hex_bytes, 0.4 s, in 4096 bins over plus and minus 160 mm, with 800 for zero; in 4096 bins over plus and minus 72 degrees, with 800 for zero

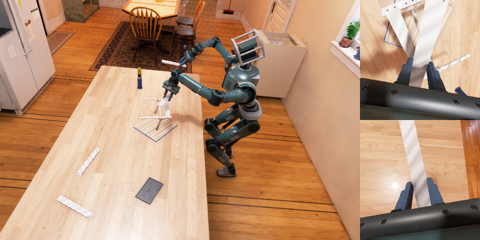R 88 949 1880, -66 75 2, -19 -19 96, 30. L -5 968 1380, -25 97 2, -86 -23 45, 30. Base. Camera 1180, 6 64 76, 100 -9 0

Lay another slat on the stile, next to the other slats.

800800800800800800D238FE8E7A038947DA4F9D18800800800
